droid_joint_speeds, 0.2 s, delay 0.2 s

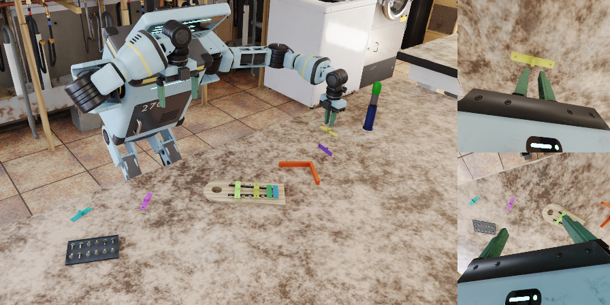R joints 142 28 -68 103 -64 114 -96, 417 -115 345, 0 -1 -100, 0 100 -1, 110. L joints 102 81 -73 76 88 -86 81, 459 633 51, 0 0 -100, 100 -7 0, 20. Torso joints 330. Base. Camera 1482 -771 915, -66 54 -53, 62 79 3

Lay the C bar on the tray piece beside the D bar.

[0.00, 0.00, 0.00, 0.00, 0.00, 0.00, 0.00, 0.00, -0.04, -0.02, -0.02, -0.05, 0.01, 0.06, -0.03, 0.82, 0.000, 0.000, 0.000, 0.00]
